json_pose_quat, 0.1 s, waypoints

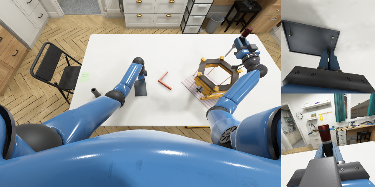R 671 -592 355, 100 1 1, 1 -100 0, 30. L 600 -16 23, 1 -14 -99, 100 9 0, 9. Base. Head 0 64. Camera 93 -1 826, 44 0 -90, 0 -100 0
{"right": {"position": [0.671, -0.592, 0.355], "rotation": [0.004, -0.703, -0.003, -0.711], "gripper": 0.030}, "left": {"position": [0.600, -0.016, 0.023], "rotation": [0.049, 0.673, 0.736, -0.048], "gripper": 0.009}, "base": [0.000, 0.000, 0.000], "head": [0.001, 1.119]}

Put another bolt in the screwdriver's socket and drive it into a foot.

{"right": {"position": [0.671, -0.592, 0.357], "rotation": [0.004, -0.702, -0.003, -0.712], "gripper": 0.000}, "left": {"position": [0.598, -0.015, 0.022], "rotation": [0.049, 0.670, 0.739, -0.048]}, "head": [0.004, 1.119]}
